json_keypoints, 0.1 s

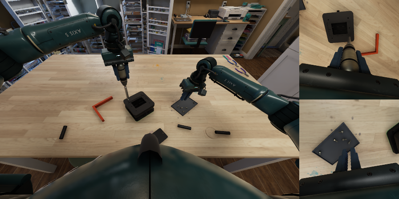R 510 -191 847, 2 21 -98, -24 95 19, 9. L 502 121 998, -1 -1 -100, -34 94 0, 33. Base. Head 0 48. Camera 108 0 1282, 67 0 -74, 0 -100 0
{"right": {"points": [507.0, -216.2, 964.1, 513.3, -205.3, 843.8, 506.4, -177.6, 849.5]}, "left": {"points": [503.0, 121.9, 1118.2, 493.3, 145.8, 998.0, 511.2, 96.3, 998.3]}, "base": [0.0, 0.0, 0.000], "head": [0.002, 0.839]}

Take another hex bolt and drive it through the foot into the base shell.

{"right": {"points": [508.7, -216.0, 956.7, 515.7, -222.9, 836.2, 502.4, -196.4, 837.5]}, "left": {"points": [503.0, 122.0, 1119.1, 498.8, 130.5, 999.0, 505.6, 111.7, 999.2]}, "base": [0.1, 0.0, 0.000], "head": [0.003, 0.839]}
